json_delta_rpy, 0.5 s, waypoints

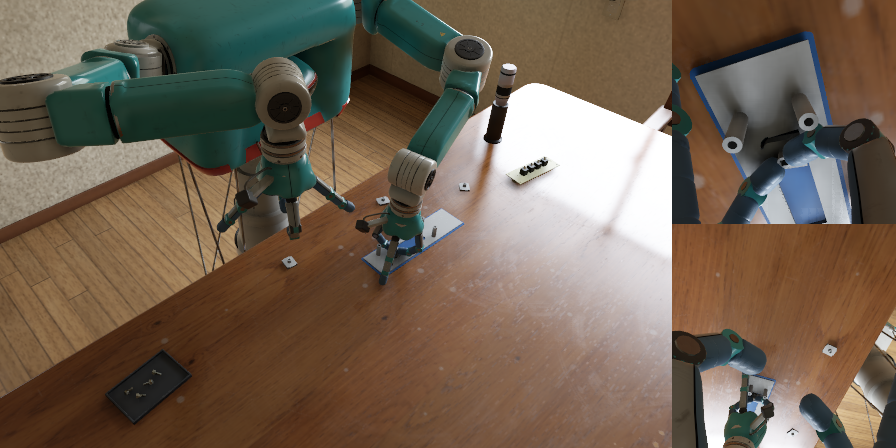R 432 -260 260, -1 0 -100, -87 50 0, 34, tips 0 -24 111, 96 0 108, 0 24 111, -94 0 111. L 432 11 7, -8 0 -100, -91 -41 7, 5, tips 0 9 111, 88 0 115, 0 -9 111, -89 0 114. Base. Camera 917 -643 816, -52 52 -67, 70 71 1

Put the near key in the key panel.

{"right": {"position": {"x": 0.3, "y": 0.0, "z": -0.1}, "grip": 0.28, "thumb": {"thumb_x": 0.0, "thumb_y": -0.2, "thumb_z": -0.5}, "index": {"index_x": 0.2, "index_y": 0.0, "index_z": 0.3}, "middle": {"middle_x": 0.0, "middle_y": -0.1, "middle_z": 0.1}, "ring": {"ring_x": -2.8, "ring_y": 0.0, "ring_z": -2.8}}, "left": {"position": {"x": -1.0, "y": -2.0, "z": -2.6}, "rotation": {"roll": -0.2, "pitch": -4.8, "yaw": 0.4}, "grip": 0.01, "thumb": {"thumb_x": 0.0, "thumb_y": -0.8, "thumb_z": -0.4}, "index": {"index_x": 3.5, "index_y": 0.0, "index_z": -3.7}, "middle": {"middle_x": 0.0, "middle_y": 1.9, "middle_z": -1.4}, "ring": {"ring_x": -0.4, "ring_y": 0.0, "ring_z": -0.6}}}
